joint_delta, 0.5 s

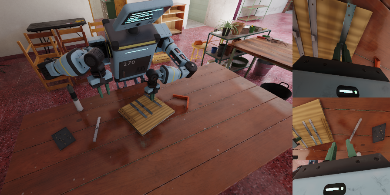R joints 123 61 -75 114 -79 107 41, 440 -302 287, 0 0 -100, 26 -97 0, 30. L joints 89 19 -84 118 65 -100 -69, 351 30 53, 0 0 -100, -27 96 0, 7. Torso joints 401. Base. Camera 1071 -325 766, -69 29 -66, 41 91 -3

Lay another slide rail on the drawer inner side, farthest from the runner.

L486501485490479515494493 B500500500
